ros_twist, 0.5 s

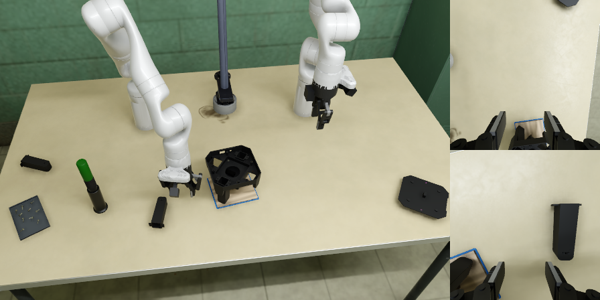R 498 -195 93, -1 0 -100, -22 -98 0, 56. L 408 246 281, 0 0 -100, 100 0 0, 53. Camera 1292 -143 1121, -68 7 -73, 12 99 -1

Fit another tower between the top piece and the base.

right_twist: {linear: {x: 0.000, y: -0.099, z: -0.023}, angular: {x: -0.01, y: -0.02, z: 0.00}}
right_gripper: {position: 0.056}
left_twist: {linear: {x: 0.000, y: 0.000, z: 0.000}, angular: {x: 0.00, y: 0.00, z: 0.00}}
left_gripper: {position: 0.053}
